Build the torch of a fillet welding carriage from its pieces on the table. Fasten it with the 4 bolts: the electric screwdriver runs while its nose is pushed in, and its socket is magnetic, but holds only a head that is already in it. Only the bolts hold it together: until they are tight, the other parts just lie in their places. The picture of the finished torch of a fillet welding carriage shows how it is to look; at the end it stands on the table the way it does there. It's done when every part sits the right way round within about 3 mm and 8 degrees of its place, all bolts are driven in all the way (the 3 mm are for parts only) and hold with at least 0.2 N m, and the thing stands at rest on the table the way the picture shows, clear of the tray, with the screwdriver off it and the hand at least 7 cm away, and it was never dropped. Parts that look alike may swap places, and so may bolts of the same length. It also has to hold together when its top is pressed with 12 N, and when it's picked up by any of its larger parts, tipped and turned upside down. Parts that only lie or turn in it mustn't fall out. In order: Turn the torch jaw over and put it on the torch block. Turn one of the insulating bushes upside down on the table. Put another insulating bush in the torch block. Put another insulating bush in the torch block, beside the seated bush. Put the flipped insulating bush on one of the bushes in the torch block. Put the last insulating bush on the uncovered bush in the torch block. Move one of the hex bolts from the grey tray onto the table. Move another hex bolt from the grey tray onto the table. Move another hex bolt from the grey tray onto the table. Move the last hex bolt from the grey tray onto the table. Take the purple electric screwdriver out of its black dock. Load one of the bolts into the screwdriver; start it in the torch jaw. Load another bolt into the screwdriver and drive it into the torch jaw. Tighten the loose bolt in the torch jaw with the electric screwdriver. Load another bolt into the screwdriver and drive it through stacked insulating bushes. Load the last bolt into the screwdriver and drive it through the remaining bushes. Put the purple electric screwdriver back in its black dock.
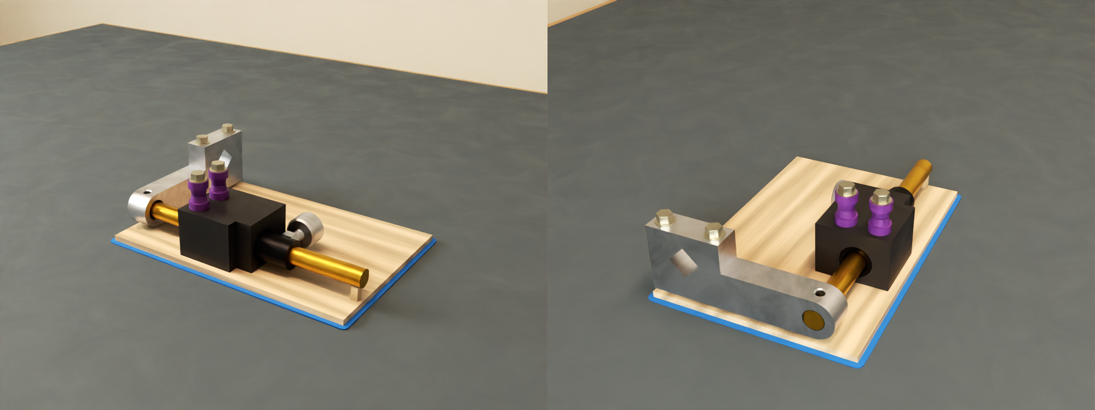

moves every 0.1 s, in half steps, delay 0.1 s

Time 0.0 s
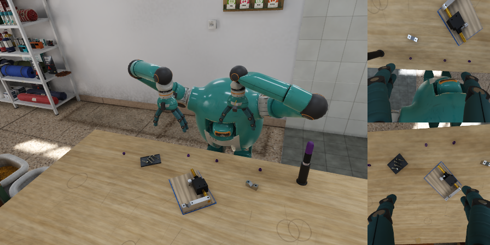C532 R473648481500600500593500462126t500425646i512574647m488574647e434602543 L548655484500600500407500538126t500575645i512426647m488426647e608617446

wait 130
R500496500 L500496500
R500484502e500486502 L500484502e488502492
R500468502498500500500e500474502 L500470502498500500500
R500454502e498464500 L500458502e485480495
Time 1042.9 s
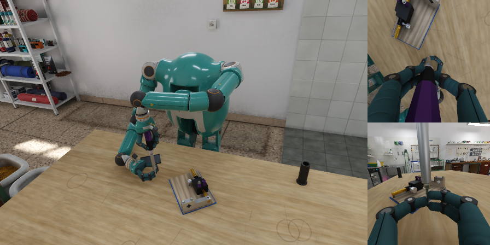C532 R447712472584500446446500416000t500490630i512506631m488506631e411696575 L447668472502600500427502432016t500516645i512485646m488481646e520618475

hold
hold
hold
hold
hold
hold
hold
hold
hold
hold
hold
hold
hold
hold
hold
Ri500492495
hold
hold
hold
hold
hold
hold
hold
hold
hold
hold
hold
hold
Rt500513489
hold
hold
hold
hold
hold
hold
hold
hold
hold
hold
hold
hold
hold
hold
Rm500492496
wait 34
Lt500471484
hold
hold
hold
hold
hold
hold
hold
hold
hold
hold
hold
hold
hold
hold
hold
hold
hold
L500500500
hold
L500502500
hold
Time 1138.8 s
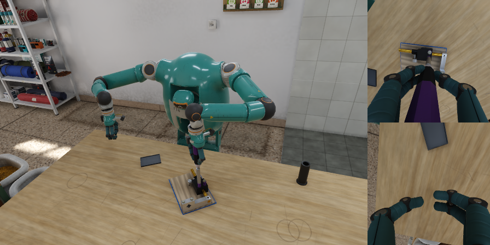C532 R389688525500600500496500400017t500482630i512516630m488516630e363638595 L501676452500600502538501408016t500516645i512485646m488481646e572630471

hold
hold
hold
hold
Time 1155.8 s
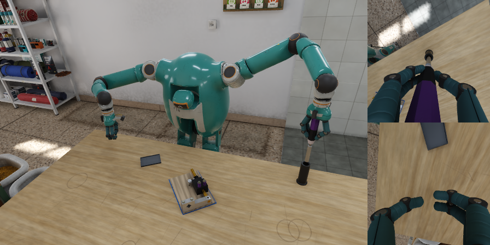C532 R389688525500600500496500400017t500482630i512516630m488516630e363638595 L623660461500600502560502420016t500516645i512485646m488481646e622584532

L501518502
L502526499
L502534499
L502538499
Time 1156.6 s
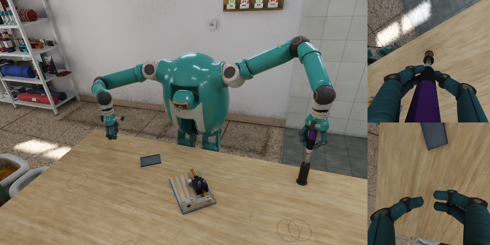C532 R389688525500600500496500400017t500482630i512516630m488516630e363638595 L623673461499600502560503420016t500516645i512485646m488481646e623587529

L500538500
L502538499
L502534499
L500528500
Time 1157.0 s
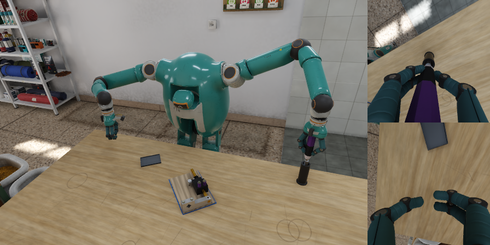C532 R389688525500600500496500400017t500482630i512516630m488516630e363638595 L623683461499600502560503420016t500516645i512485646m488481646e623590525

L500518500
L500510500
hold
L498500501
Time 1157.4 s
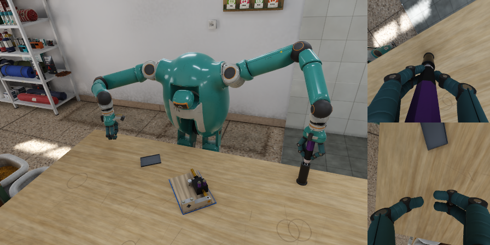C532 R389688525500600500496500400017t500482630i512516630m488516630e363638595 L623687461499600502560502420016t500516645i512485646m488481646e623591524

hold
hold
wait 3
L500500500
L500504500
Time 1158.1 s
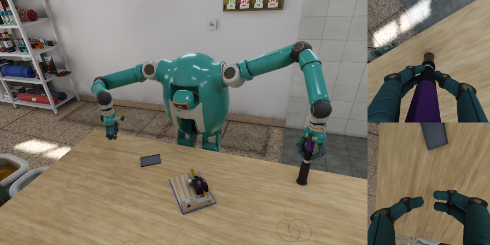C532 R389688525500600500496500400017t500482630i512516630m488516630e363638595 L623687461499600502560502420016t500516645i512485646m488481646e623591524

L500508500
L498508501
L498506501
L501506502
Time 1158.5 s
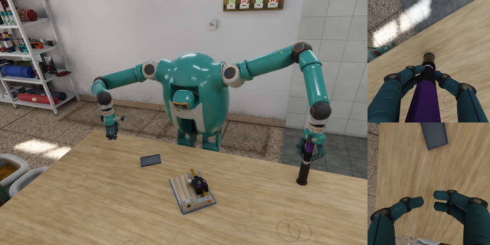C532 R389688525500600500496500400017t500482630i512516630m488516630e363638595 L623689461499600502560502420016t500516645i512485646m488481646e623592523

L501504502
L501504502
L501504502
L501504502
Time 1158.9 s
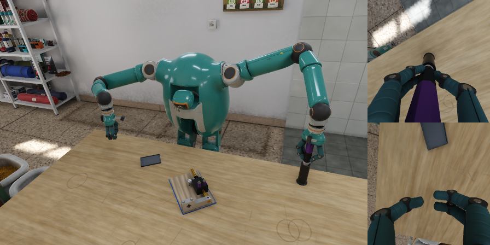C532 R389688525500600500496500400017t500482630i512516630m488516630e363638595 L623690461499600502560502420016t500516645i512485646m488481646e624592523

L501504502
L501506502
L500498500
L501496502
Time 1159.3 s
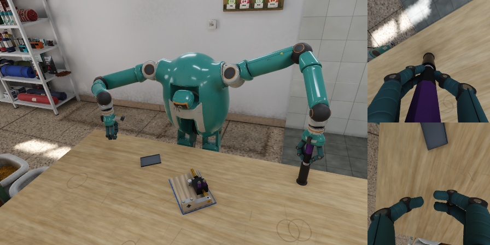C532 R389688525500600500496500400017t500482630i512516630m488516630e363638595 L623691461499600502560502420016t500516645i512485646m488481646e624593523

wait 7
L502500504t500483493i500513495m500515494
Lt500498500i500501500m500502500
Lt500501500i500499500m500499500
Lt500502500i500497500m500498500
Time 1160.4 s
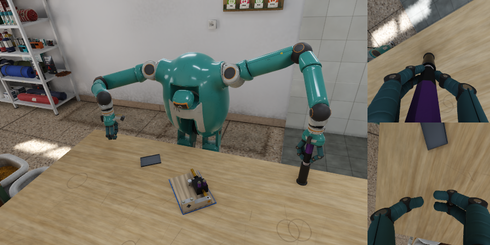C532 R389688525500600500496500400017t500482630i512516630m488516630e363638595 L623691461499600502560502420019t500519646i512484647m488480647e624592523

Lt500503499i500496499m500496499
Lt500506500i500491500m500493500
Lt500517500i500483500m500483500
Lt500520500i500480500m500482500
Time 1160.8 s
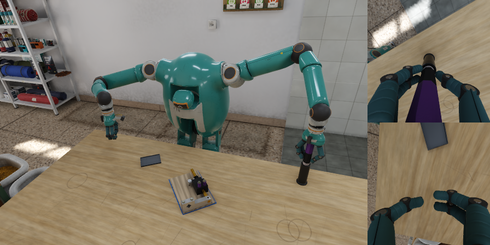C532 R389688525500600500496500400017t500482630i512516630m488516630e363638595 L623691461499600502560502420035t500526645i512475647m488472646e624592523

Lt500515500m500488500
hold
hold
hold
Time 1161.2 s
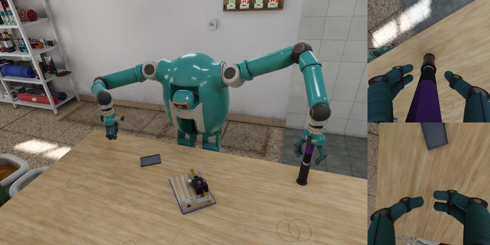C532 R389688525500600500496500400017t500482630i512516630m488516630e363638595 L623691461499600502560502420063t500541645i512460646m488461646e624592523

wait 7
L500498500
L500494500
L500488500
L500478500
L500468500
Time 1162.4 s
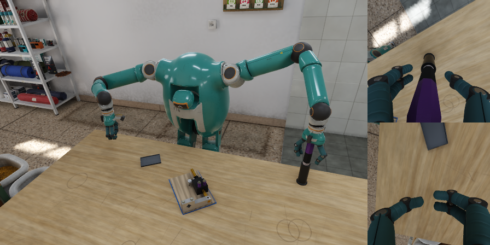C532 R389688525500600500496500400017t500482630i512516630m488516630e363638595 L623690461499600502560502420063t500541645i512460646m488461646e623592523

L500458500
L500450500
L500448500
L500450500
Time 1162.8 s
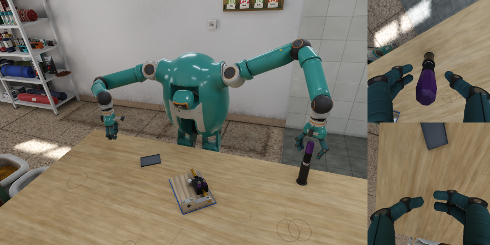C532 R389688525500600500496500400017t500482630i512516630m488516630e363638595 L623681461499600502560502420063t500541645i512460646m488460646e623589527

L501448502
L500448500
L501456497
L499464498
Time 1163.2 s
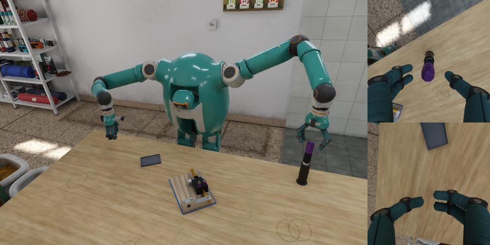C532 R389688525500600500496500400017t500482630i512516630m488516630e363638595 L623668461499600502560502420063t500541645i512460646m488460646e622585531

L500476500
L500484500
hold
L502498499
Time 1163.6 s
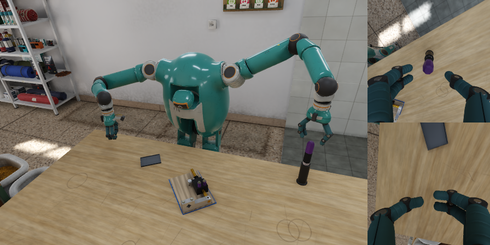C532 R389688525500600500496500400017t500482630i512516630m488516630e363638595 L623663461499600502560502420063t500541645i512460646m488460646e622585532

hold
L500500500
hold
hold
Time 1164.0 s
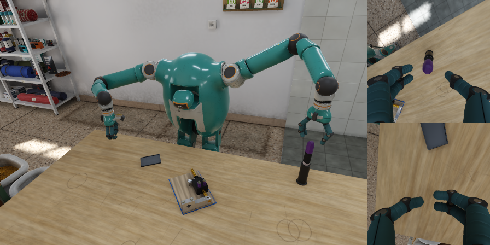C532 R389688525500600500496500400017t500482630i512516630m488516630e363638595 L623663461499600502560502420063t500541645i512460646m488460646e622585532

hold
hold
hold
hold
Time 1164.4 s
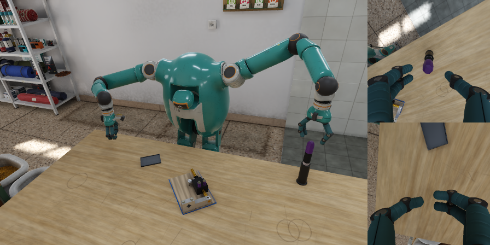C532 R389688525500600500496500400017t500482630i512516630m488516630e363638595 L623663461499600502560502420063t500541645i512460646m488460646e622585532

hold
hold
hold
hold
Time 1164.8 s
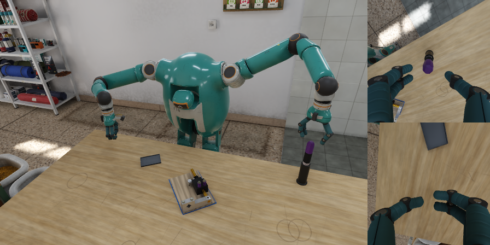C532 R389688525500600500496500400017t500482630i512516630m488516630e363638595 L623663461499600502560502420063t500541645i512460646m488460646e622585532

done
